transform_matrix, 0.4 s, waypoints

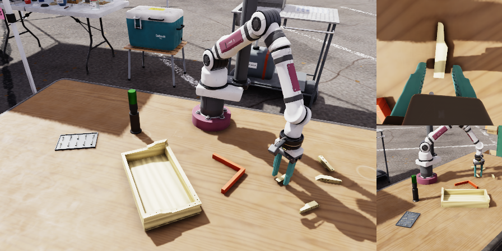R 294 306 24, 0 0 -100, 65 76 1, 38. Camera 1044 201 688, -79 -23 -56, -29 96 2
matrix: -0.758 0.652 0.005 0.294 0.652 0.758 0.004 0.306 -0.001 0.006 -1.000 0.024; gripper: 0.038

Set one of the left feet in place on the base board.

matrix: -0.758 0.652 0.006 0.295 0.652 0.758 0.006 0.306 -0.001 0.009 -1.000 0.015
